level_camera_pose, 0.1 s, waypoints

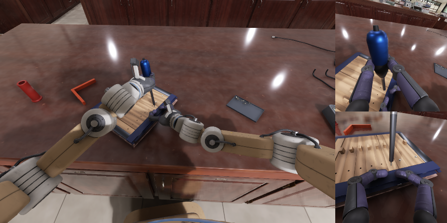R -50 512 438, -54 41 74, 81 1 59, 13, tips 0 -15 130, 0 15 131. L -54 356 479, 30 32 90, 95 -23 -23, 14, tips 0 -9 150, 0 -40 157. Base. Head -8 50. Camera 544, 0 77 64, 100 0 0
R488628359446541574581501559013t500500500i500500500 L486589370530532590595477477014t500500500i500500500 B500500500 E500500

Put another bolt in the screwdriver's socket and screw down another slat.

R488628360446541573580500560015 L488589368532525591595486471000t502451459i497566482
